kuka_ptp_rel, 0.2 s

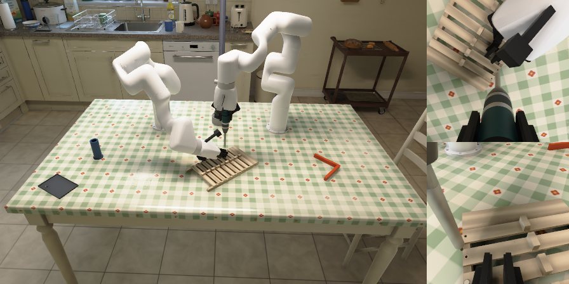R joints -20 39 48 129 51 43 -141, 367 15 45, -41 76 -50, 88 48 0, 11. L joints 27 -13 20 131 6 63 29, 321 27 223, -1 1 -100, -27 -96 -1, 34. Camera 1507 12 891, -82 -3 -57, -4 100 1

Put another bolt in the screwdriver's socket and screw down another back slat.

L: PTP_REL {A1 -0.02, A2 0.23, A3 0.06, A4 0.19, A5 -0.05, A6 -0.41, A7 0.04}
L: GRIP(0.3)
